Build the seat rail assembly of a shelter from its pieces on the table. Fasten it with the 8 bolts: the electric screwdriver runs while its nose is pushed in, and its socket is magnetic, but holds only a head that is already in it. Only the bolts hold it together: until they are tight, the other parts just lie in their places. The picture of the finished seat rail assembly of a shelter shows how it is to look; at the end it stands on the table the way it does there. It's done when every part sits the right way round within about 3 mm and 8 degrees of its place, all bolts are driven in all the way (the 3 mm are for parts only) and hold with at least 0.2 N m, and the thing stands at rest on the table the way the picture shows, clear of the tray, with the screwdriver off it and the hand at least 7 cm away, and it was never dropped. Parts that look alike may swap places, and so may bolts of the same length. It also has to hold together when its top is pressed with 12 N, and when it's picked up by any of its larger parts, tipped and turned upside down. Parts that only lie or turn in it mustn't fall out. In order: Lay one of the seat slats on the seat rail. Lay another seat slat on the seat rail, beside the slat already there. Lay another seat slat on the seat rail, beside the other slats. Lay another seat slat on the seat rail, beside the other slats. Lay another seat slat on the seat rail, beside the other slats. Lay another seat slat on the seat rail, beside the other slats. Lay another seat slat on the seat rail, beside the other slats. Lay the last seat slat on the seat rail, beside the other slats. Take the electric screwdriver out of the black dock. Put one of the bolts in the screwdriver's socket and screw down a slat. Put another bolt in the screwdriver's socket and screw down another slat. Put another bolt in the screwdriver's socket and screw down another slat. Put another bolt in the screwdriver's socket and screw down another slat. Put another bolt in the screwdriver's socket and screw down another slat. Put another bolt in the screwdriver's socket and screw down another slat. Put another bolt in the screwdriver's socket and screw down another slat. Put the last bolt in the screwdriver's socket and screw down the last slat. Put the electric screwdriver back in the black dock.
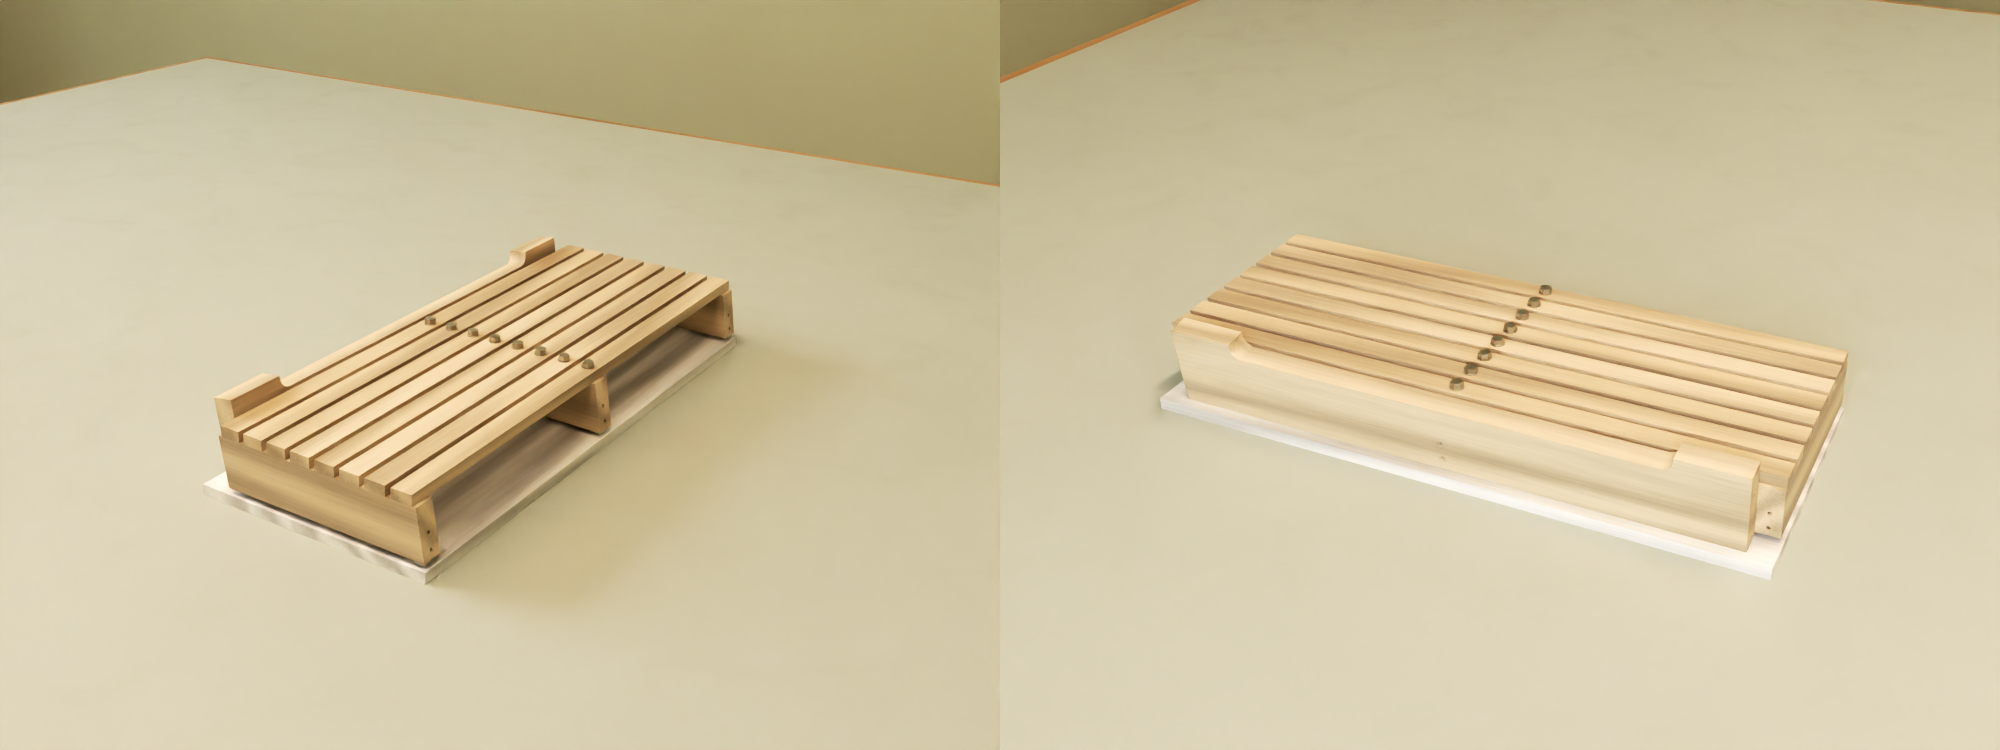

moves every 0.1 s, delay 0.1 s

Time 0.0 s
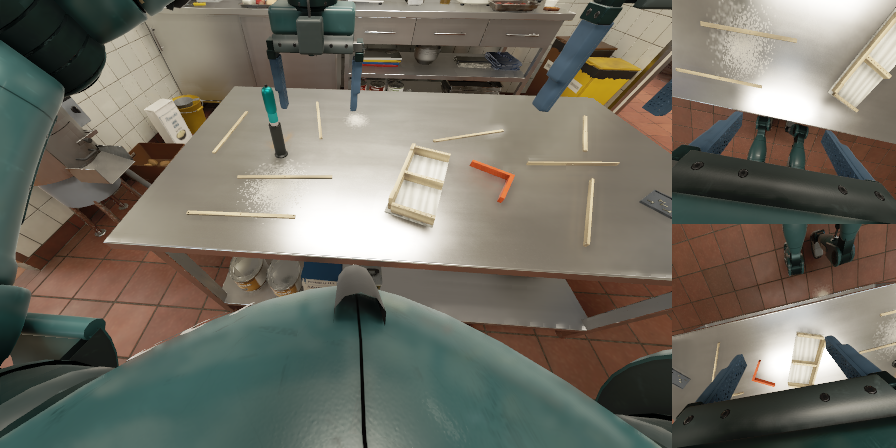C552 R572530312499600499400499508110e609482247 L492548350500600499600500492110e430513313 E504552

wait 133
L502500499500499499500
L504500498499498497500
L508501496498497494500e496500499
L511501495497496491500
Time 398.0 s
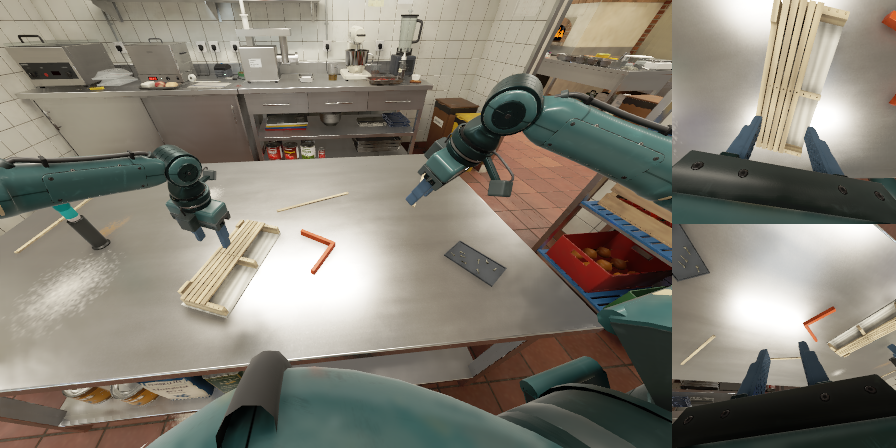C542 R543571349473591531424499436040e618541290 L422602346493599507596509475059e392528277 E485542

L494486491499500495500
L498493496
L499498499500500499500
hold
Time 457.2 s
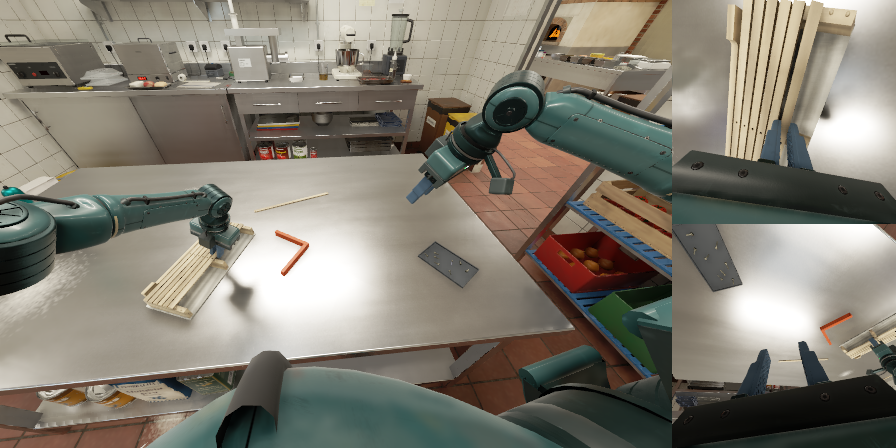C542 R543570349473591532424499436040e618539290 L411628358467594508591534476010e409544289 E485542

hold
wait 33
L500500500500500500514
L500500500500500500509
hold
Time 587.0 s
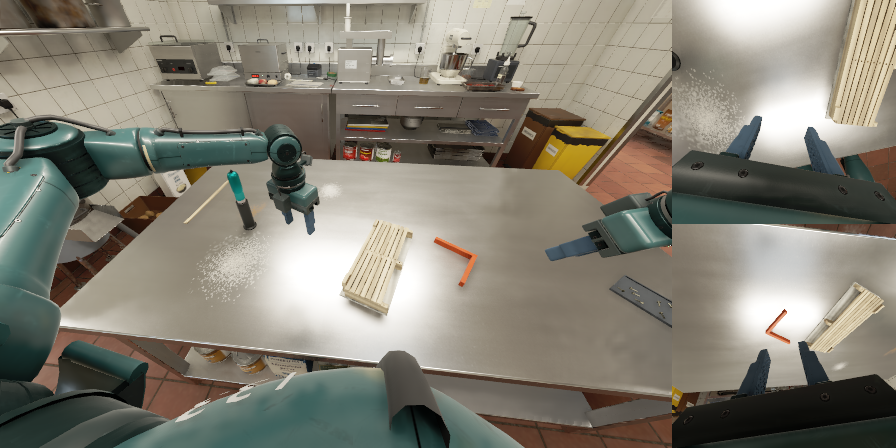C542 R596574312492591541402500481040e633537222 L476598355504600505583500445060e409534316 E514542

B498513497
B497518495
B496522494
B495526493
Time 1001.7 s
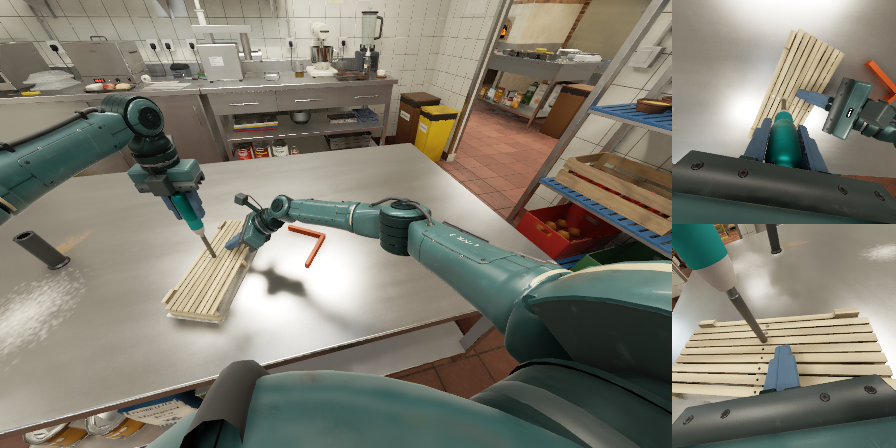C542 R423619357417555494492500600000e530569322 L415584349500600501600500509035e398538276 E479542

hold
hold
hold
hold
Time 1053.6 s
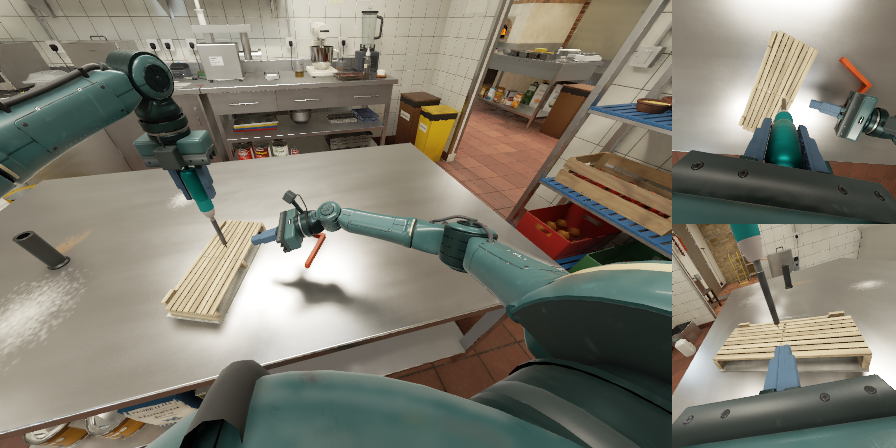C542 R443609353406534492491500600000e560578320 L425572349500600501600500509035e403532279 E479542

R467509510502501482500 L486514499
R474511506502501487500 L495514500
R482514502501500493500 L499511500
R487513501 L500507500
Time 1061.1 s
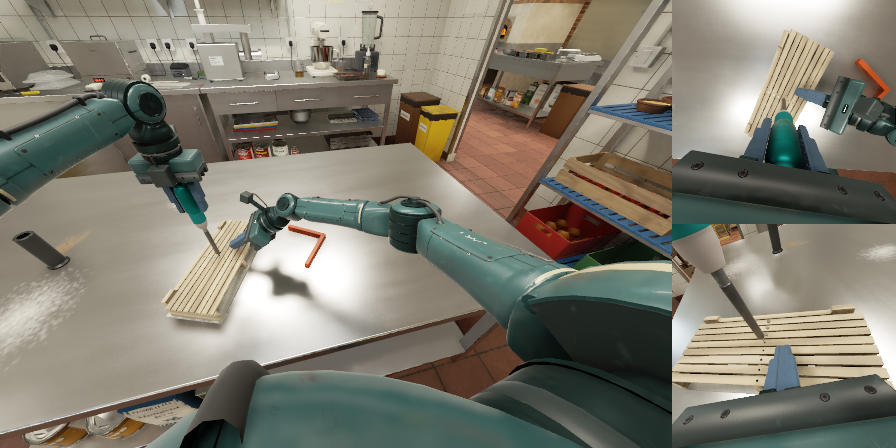C542 R426618356417555493491500600000e534569323 L419579348500600501600500509035e399537276 E479542

hold
hold
hold
hold
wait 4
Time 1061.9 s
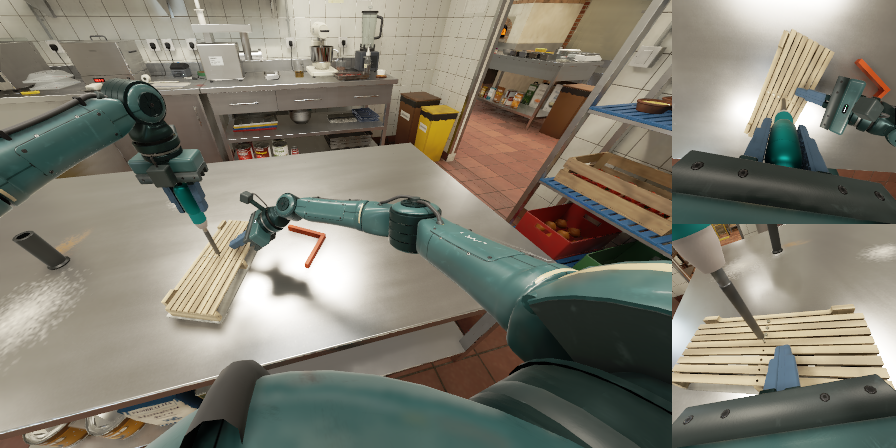C542 R426618356417555493491500600000e534569323 L419579348500600501600500509035e399537276 E479542

L500500499
L500501499
L500502499
L500502499
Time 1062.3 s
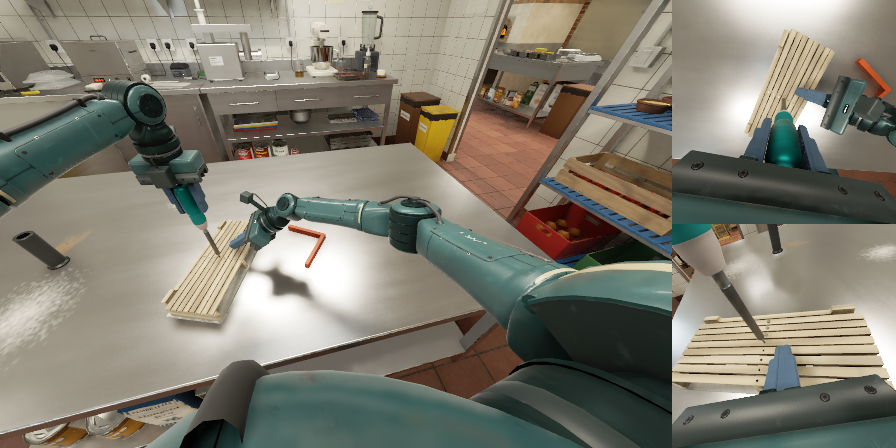C542 R426618356417555493491500600000e534569323 L419580348500600501600500509035e399537276 E479542

hold
L499501500
L500501501
L500502501
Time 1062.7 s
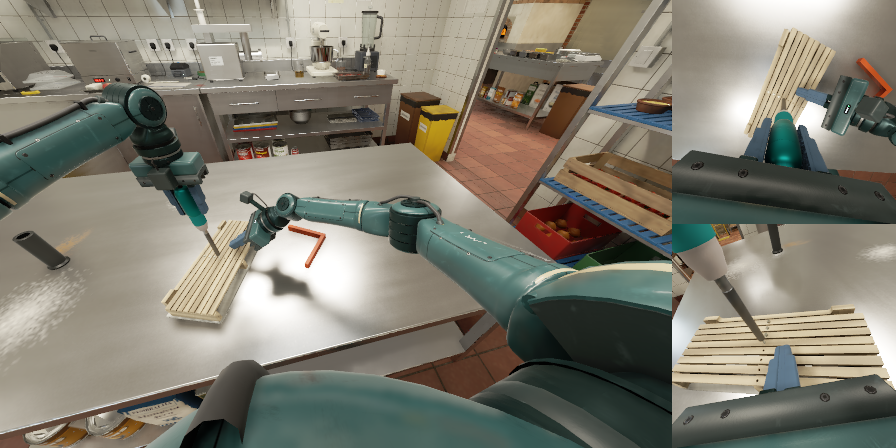C542 R426618356417555493491500600000e534569323 L419581348500600501600500509035e399537276 E479542

L500502500e500498500
Re500496502 L500503500
L500502500
L500501500
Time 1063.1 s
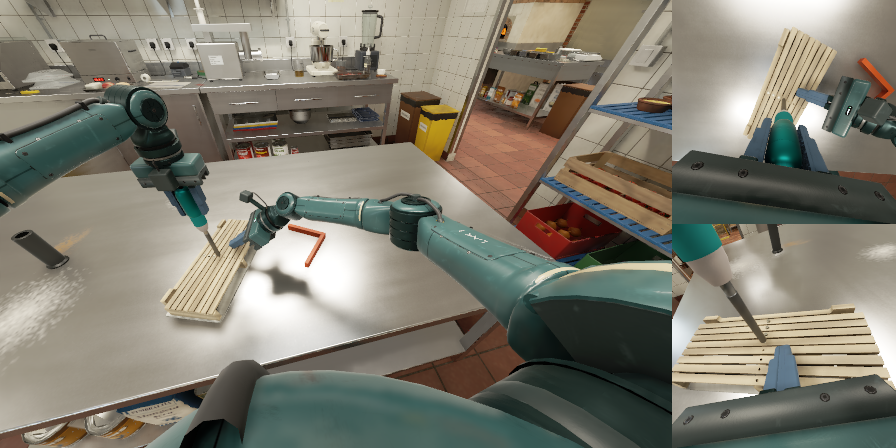C542 R427617356417555493491500600000e535568324 L419582348500600501600500509035e399537276 E479542

L500502500
L500501500
L500499500
hold
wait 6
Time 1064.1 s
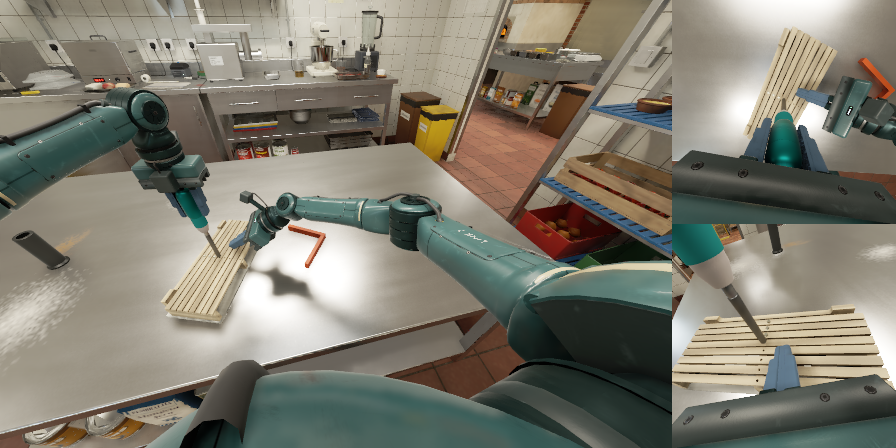C542 R426617356417555493491500600000e534567324 L419582348500600501600500509035e399537276 E479542

L500500500
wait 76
L500501500
R500501500 L500503500
L500504500
R500502500 L500505500
L500506500
R500502500 L500506500
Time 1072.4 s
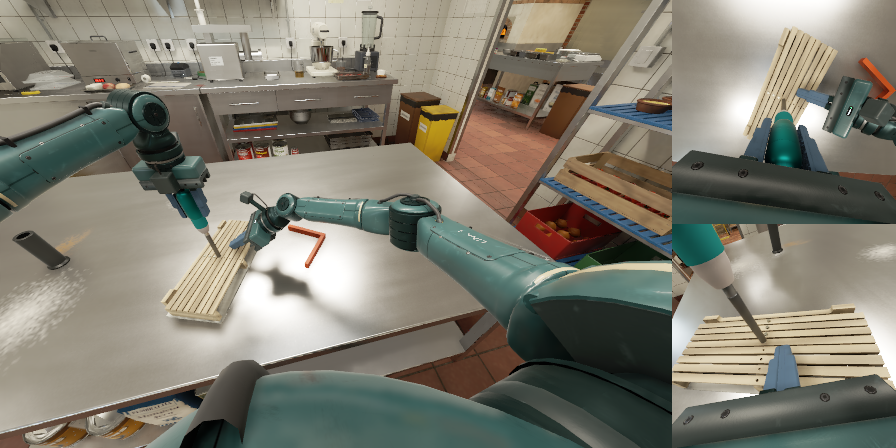C542 R426618356417555493491500600000e534568324 L419583348500600501600500509035e398537276 E479542

hold
L500505500
R500501501
R500502500 L500505500
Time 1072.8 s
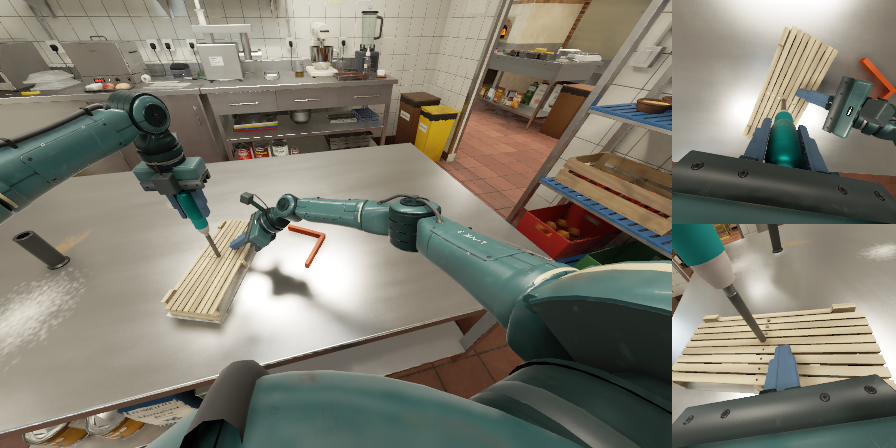C542 R426618356417555493491500600000e534568324 L419583348500600501600500509035e398537276 E479542

R499502500
L500506500
R500501501
hold
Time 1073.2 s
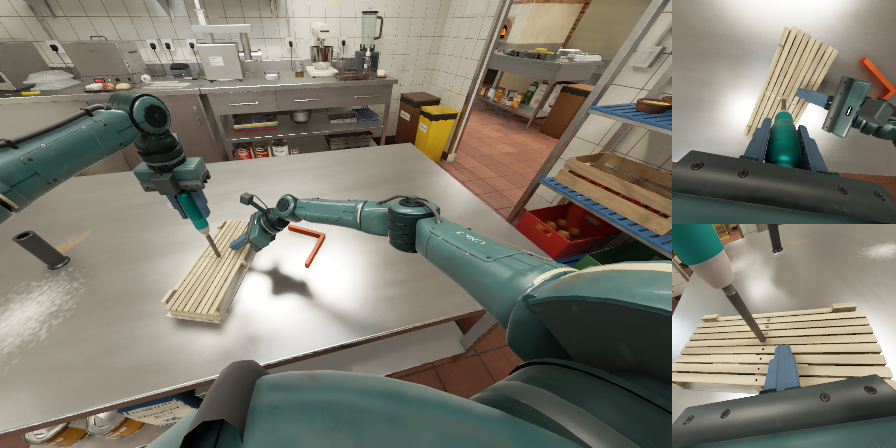C542 R426619356417555493491500600000e534568324 L419584348500600501600500509035e398538276 E479542

hold
hold
hold
hold
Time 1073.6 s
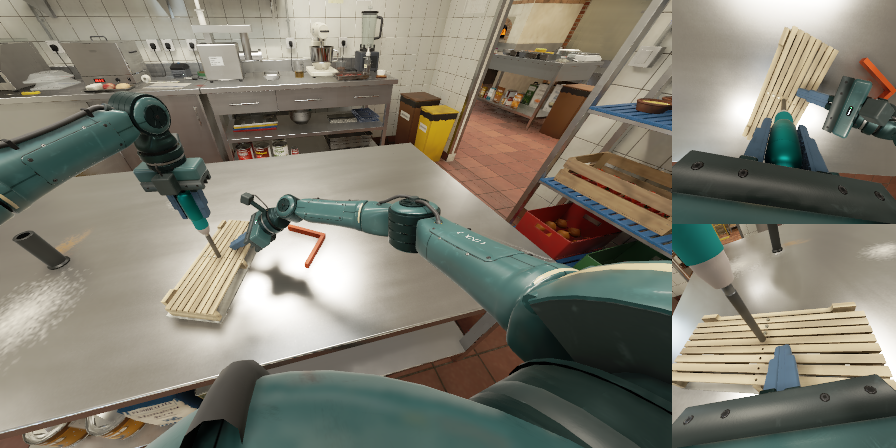C542 R426619357417555493491500600000e534568324 L419584348500600501600500509035e398538276 E479542

hold
hold
hold
hold
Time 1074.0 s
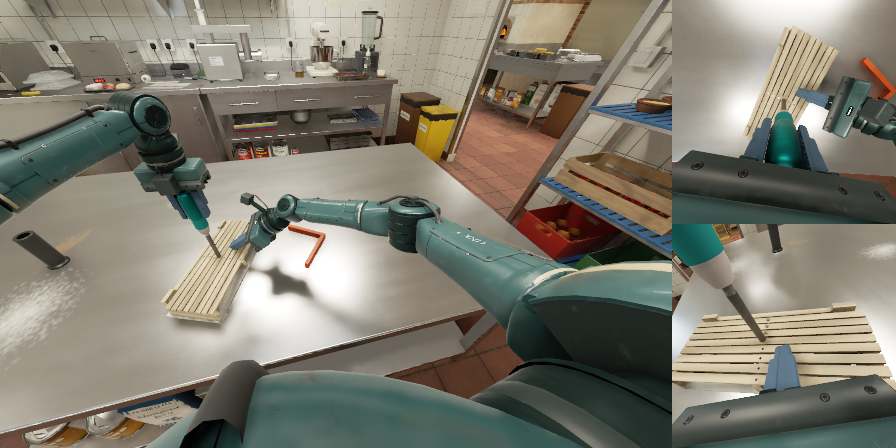C542 R426619357417555493491500600000e534568324 L419584348500600501600500509035e398538276 E479542

hold
hold
L499505500
hold
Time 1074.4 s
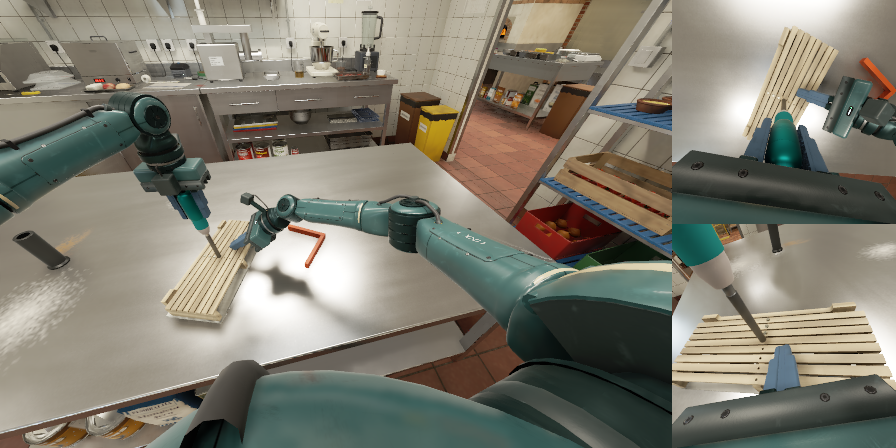C542 R426619357417555493491500600000e534568324 L419584348500600501600500509035e398538276 E479542

hold
L500505501
hold
L500505500
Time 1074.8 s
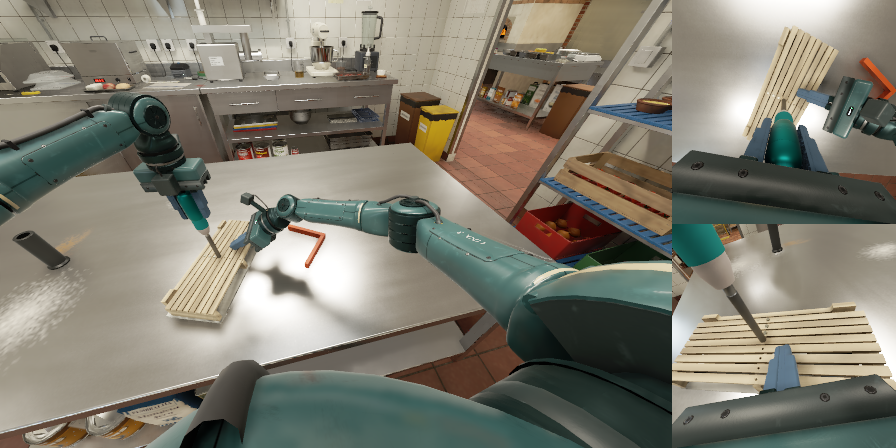C542 R426619357417555493491500600000e534568324 L419584348500600501600500509035e398538276 E479542

hold
hold
L500505501
hold
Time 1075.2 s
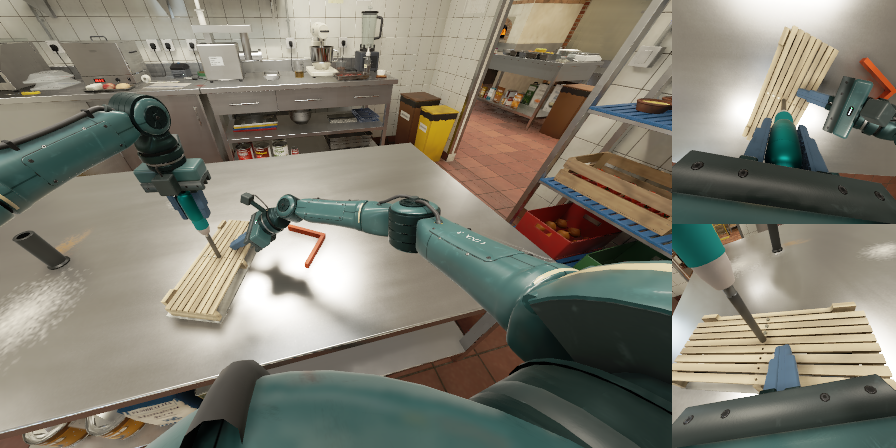C542 R426619357417555493491500600000e534568324 L419584348500600501600500509035e398538276 E479542

hold
L500505500
hold
hold
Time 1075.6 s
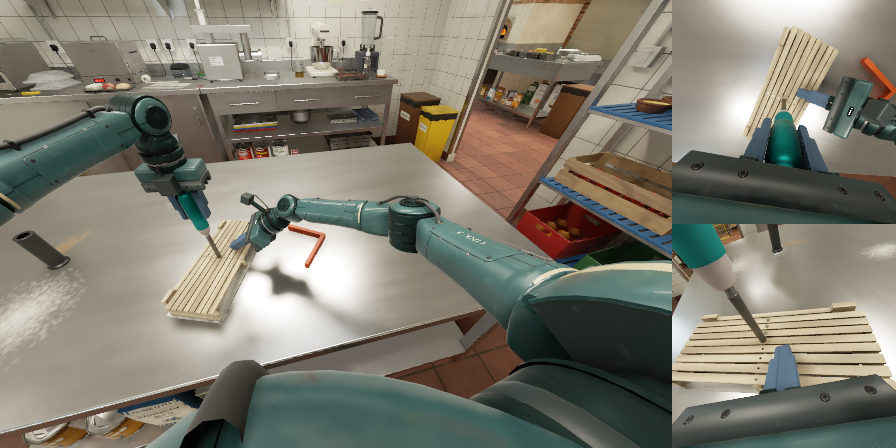C542 R426619357417555493491500600000e534568324 L419584348500600501600500509035e398538276 E479542

hold
hold
hold
hold
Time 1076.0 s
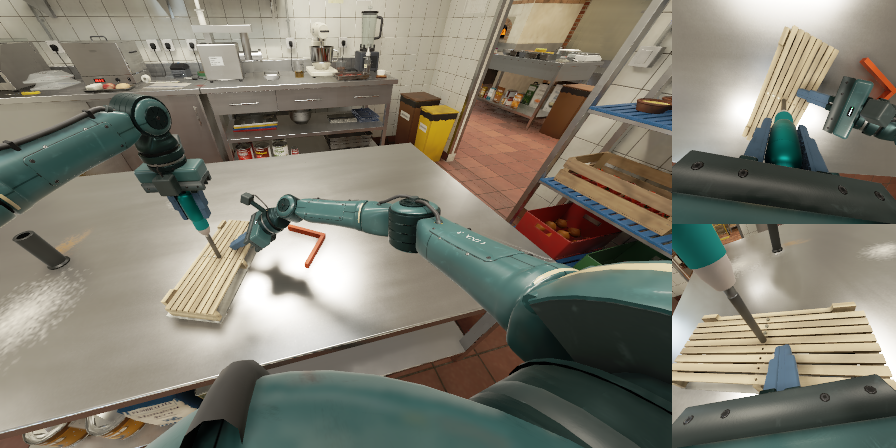C542 R426619357417555493491500600000e534568324 L419584348500600501600500509035e398538276 E479542

L500505500
hold
hold
L500505500
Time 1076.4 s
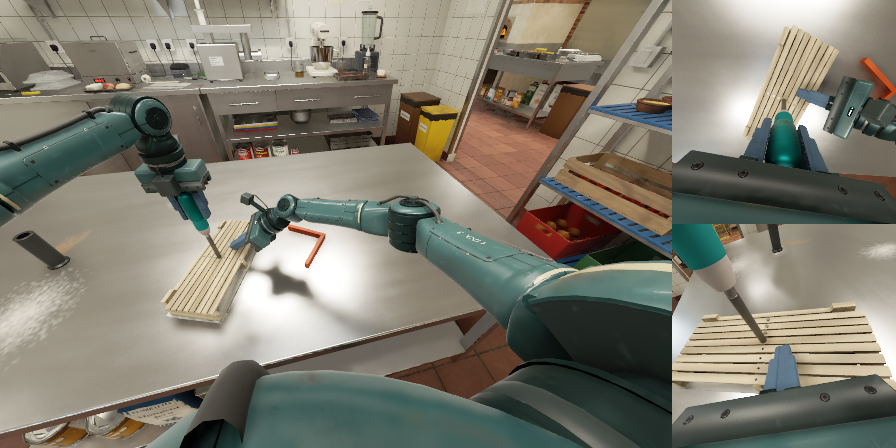C542 R426619357417555493491500600000e534568324 L419584348500600501600500509035e398538276 E479542

hold
hold
hold
hold
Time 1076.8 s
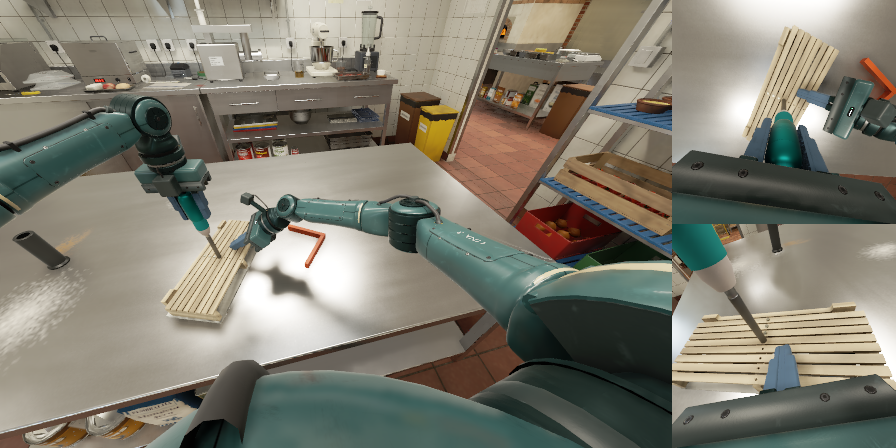C542 R426619357417555493491500600000e534568324 L419584348500600501600500510035e398538276 E479542

L500504500
L500502500
L500500500
L500499500
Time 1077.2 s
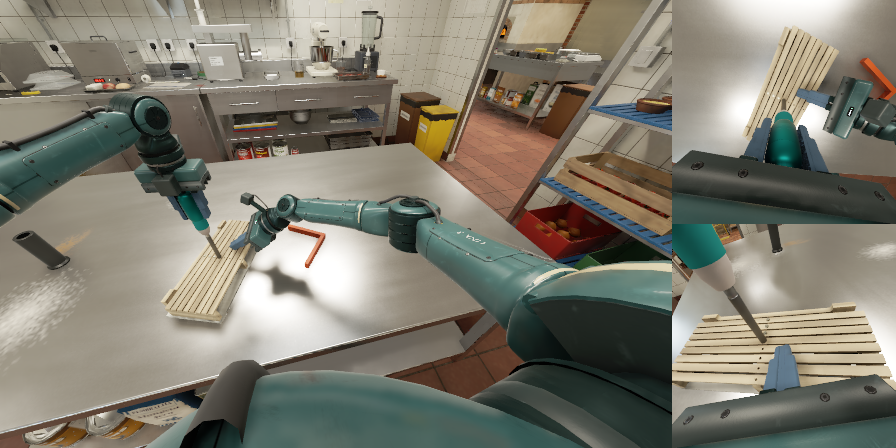C542 R426619357417555493491500600000e534568324 L419584348500600501600500509035e398538276 E479542

L500499500
hold
hold
hold
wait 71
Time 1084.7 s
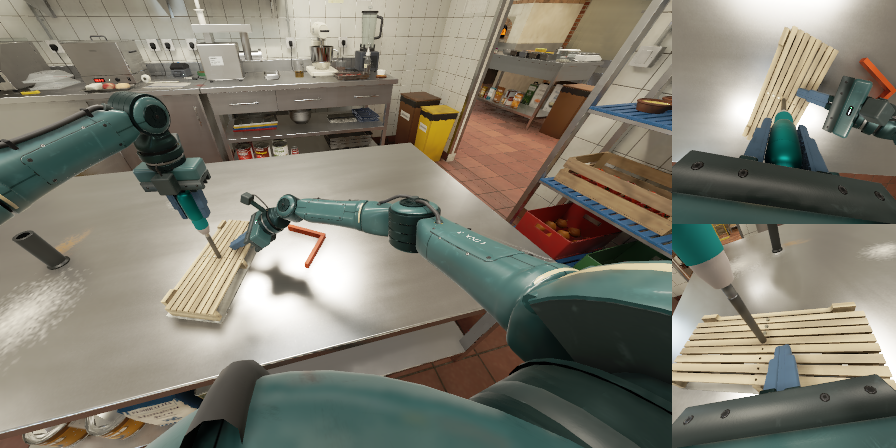C542 R426619356417555493491500600000e534568324 L419584348500600501600500509035e398538276 E479542

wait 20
L500499500
L500498500
L500495500
L501492500
L501487499
L502484500
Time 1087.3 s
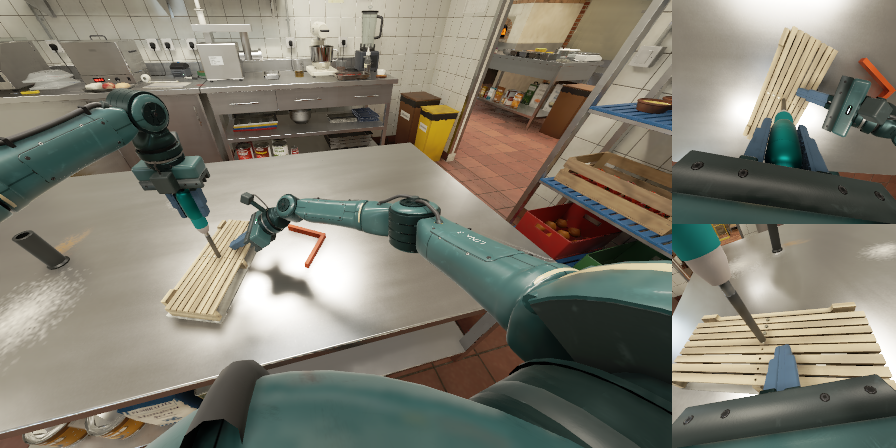C542 R427619356417555493491500600000e534568323 L419582348500600501600500509035e398537276 E479542

L503478501
L505475501
R502498500 L506475500
R506494500 L505478499499500500500
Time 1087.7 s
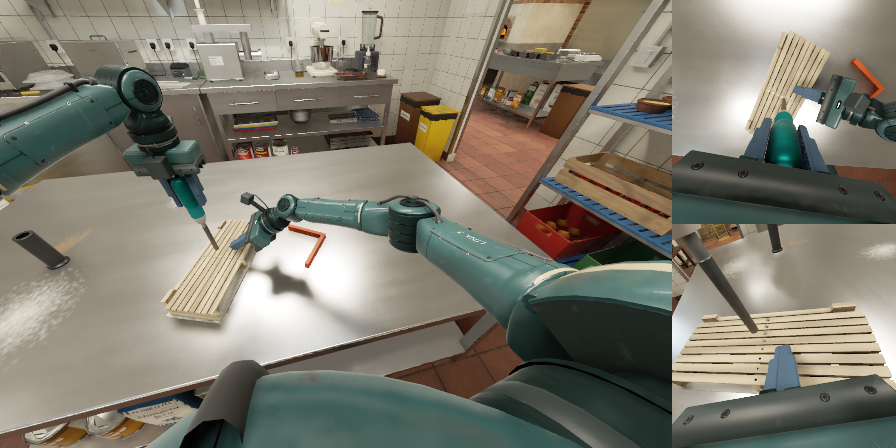C542 R427619356417555493491500600000e534568323 L421574348500600501600500509035e400533277 E479542

R511489501501500500500 L505482499
R517486501502498499514 L505488500
R526487503505496498511
R535490504509494496500
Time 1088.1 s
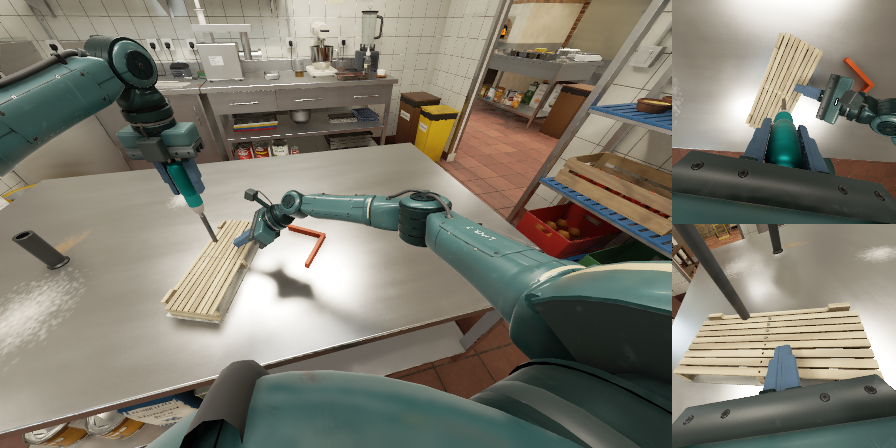C542 R431615357417556493490498600003e540566326 L423567348500600500600500509035e402530278 E479542

R543495505513491494500
R547499505515488493500e536486504
R549502506516486493500 L500499499
R549503506516486493500
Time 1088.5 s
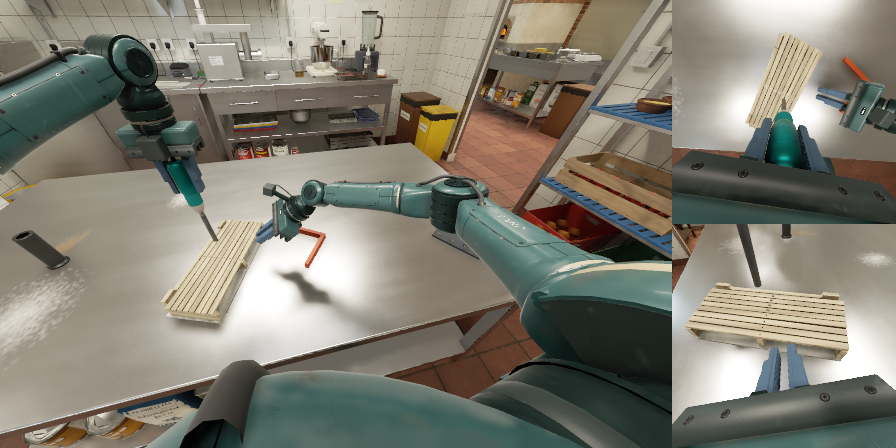C542 R448612359423563494478482596011e555560328 L423566348500600500600500509035e402530278 E479542

R550503506515485492500
R550503505515485492500e531488496
R550502505514484492500
R550502505514484492500
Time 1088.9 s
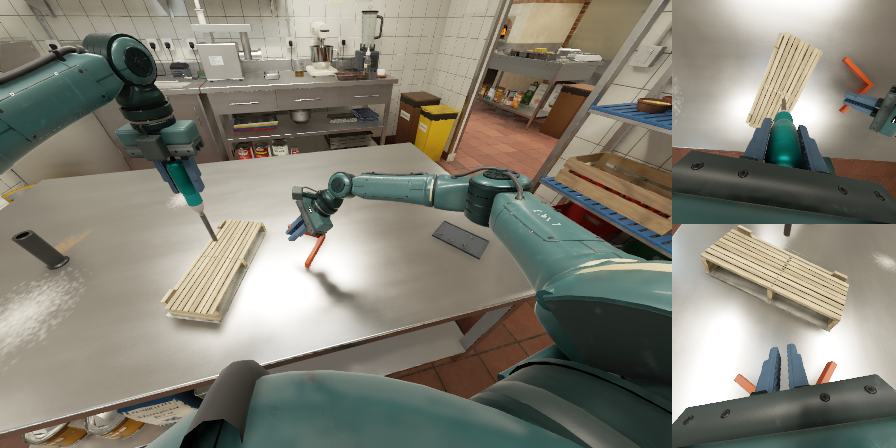C542 R469614361432573494456465583011e569556327 L423566348500600500600500509035e402529278 E479542

R550502506514484492500
R550502506513483492500
R551502506512483492500e524491491
R552503506512482492500
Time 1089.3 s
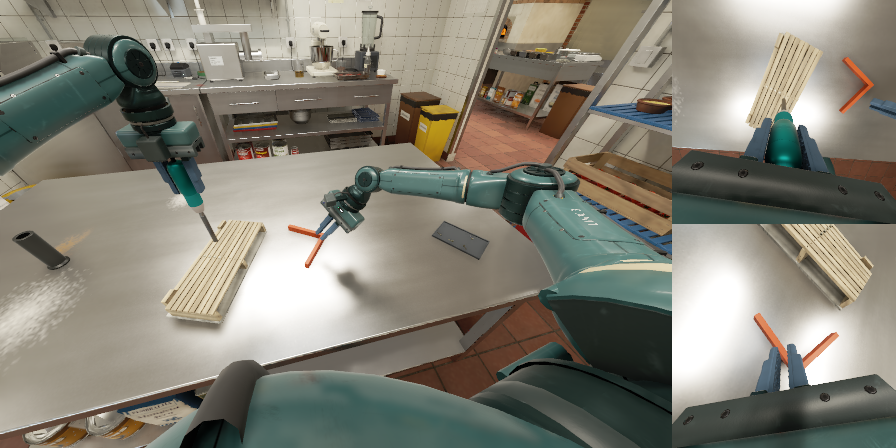C542 R491615364442581495434457561011e582553323 L423567348500600500600500509035e402530278 E479542

R552504506511482491500
R551504506510482491500
R550502507510481492500
R550502507510481492500
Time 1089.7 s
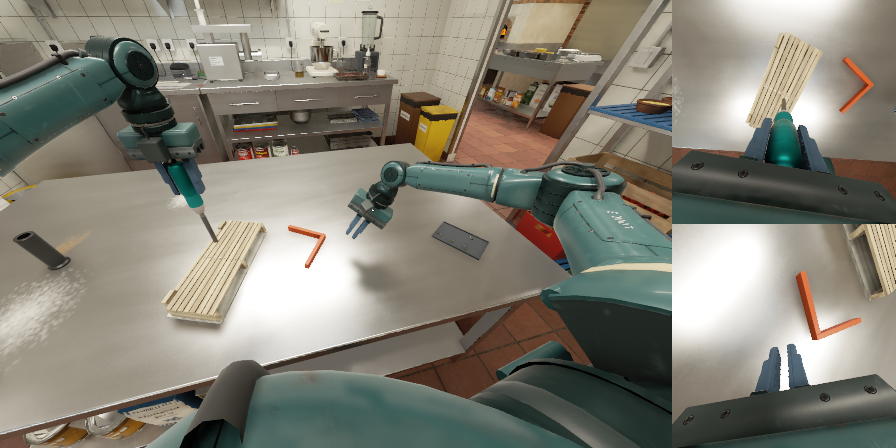C542 R513616366454589495416458534011e591550318 L423567348500600500600500509035e402530278 E479542

R550502505509481491500e517492489
R550502504508481491500
R551502505507480492500 L500499500
R552502506507480491500
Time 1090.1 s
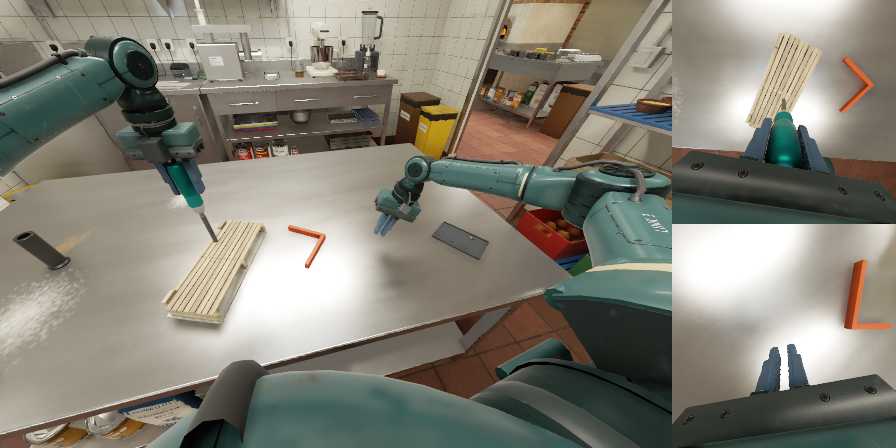C542 R531617368465593496407465507011e599548313 L423567348500600500600500509035e402530278 E479542

R551502506506480491500
R551501506506480491500
R552502506505479491500
R552501505504479491500
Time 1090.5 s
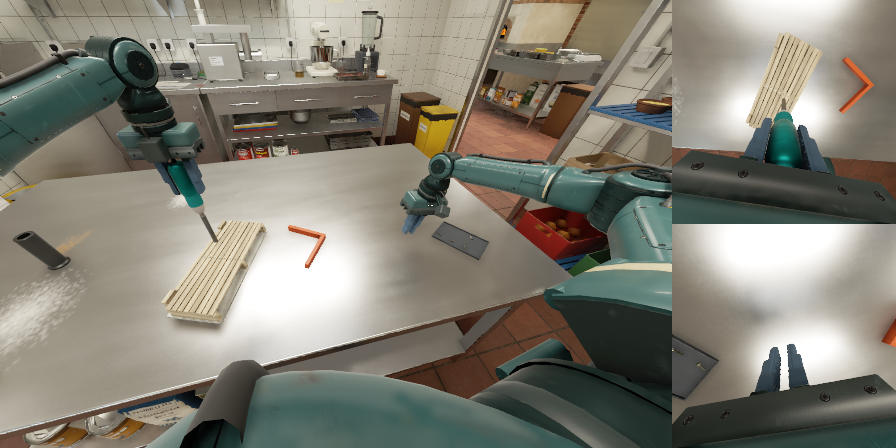C542 R556618371479598497406479472011e604547309 L423567348500600500600500509035e402530278 E479542

R551502506504479491500
R550502506503480491500e506495494
R544502505502482492500
R537500503502485493500
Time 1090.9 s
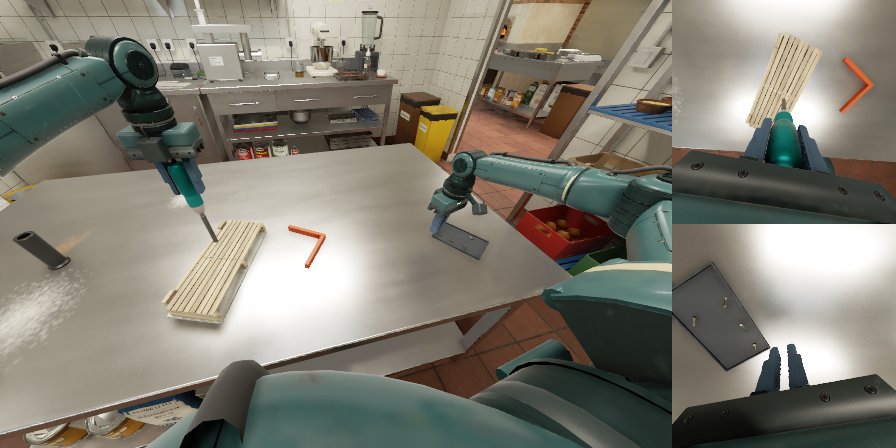C542 R578619373492600498417493444011e608546305 L423567348500600500600500509035e402530278 E479542

R526501502501489495500
R516500502500494497500
R506500501500497499500
hold
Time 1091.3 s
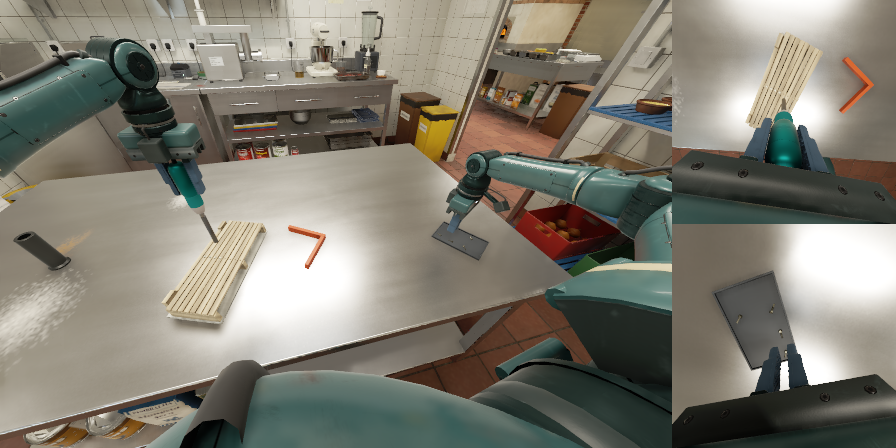C542 R590619375500600499428499431011e609546304 L423567348500600500600500509035e402530278 E479542

hold
hold
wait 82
R501501500500500500503
R501504500
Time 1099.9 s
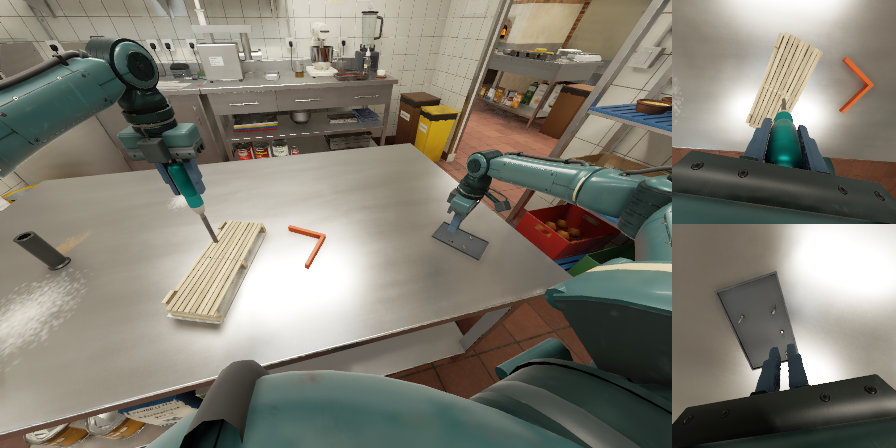C542 R590619375500600499428499430012e609546304 L423567348500600500600500509035e402530278 E479542

R500510500500499500495
R500516500
R500520500500498500500
R501518500500498500504
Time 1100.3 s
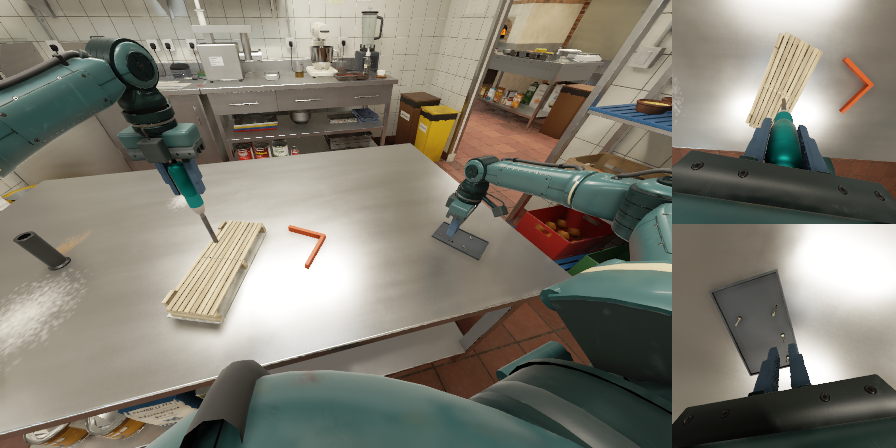C542 R590624375500600499429499430014e608547305 L423567348500600500600500509035e402530278 E479542

R501515499
R500510499
R500505500
R500502500
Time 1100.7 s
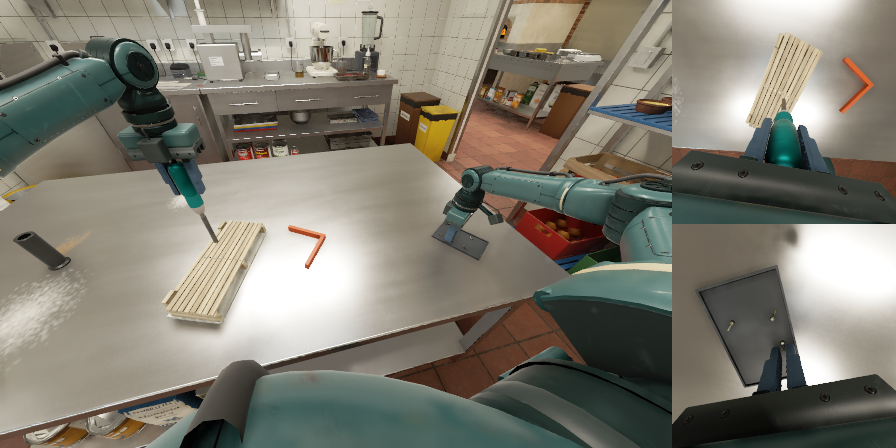C542 R590630374500600499430499428008e607549306 L423567348500600500600500509035e402530278 E479542

hold
hold
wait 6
R500501500
R500502500
